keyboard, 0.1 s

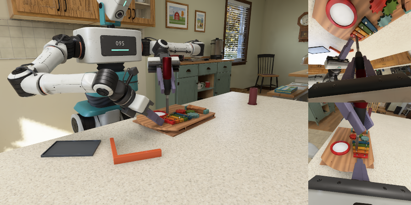R 16 243 677, 59 64 49, 64 0 -77, 0. L 48 130 713, 8 58 -81, 100 0 9, 29. Base. Camera 283, 0 25 97, 100 2 0

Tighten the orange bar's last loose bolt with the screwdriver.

R> z4 L> x29
